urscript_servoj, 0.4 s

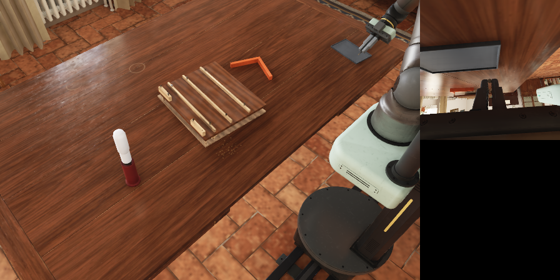R joints 65 63 4 74 25 90 26, 357 -378 51, 11 80 -59, -99 14 0, 6. Torso joints 488. Base. Camera -113 934 963, 47 -43 -77, -68 -73 0
servoj([1.1334, 1.0927, 0.0769, 1.3002, 0.4360, 1.5659, 0.4476])
rq_move(242)
set_torso([0.488])
set_base([0.000, 0.000, 0.0000])

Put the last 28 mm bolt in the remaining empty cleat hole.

servoj([1.1318, 1.0234, 0.1044, 1.4004, 0.4242, 1.4922, 0.4575])
rq_move(254)
